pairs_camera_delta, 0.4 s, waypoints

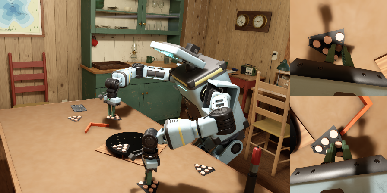R -223 118 1733, -7 96 28, -78 -22 59, 20. L 14 379 1187, -5 96 29, -19 -29 94, 20. Base. Camera 719, 6 -96 -29

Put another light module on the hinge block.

R: position x=+0 y=+0 z=+0 rotation rx=+0.0 ry=-0.1 rz=+0.0 grip=-20 | L: position x=+1 y=-10 z=-3 rotation rx=+0.3 ry=-0.2 rz=+0.3 grip=-20 | base forward=+0 left=+0 turn_left=+0.0
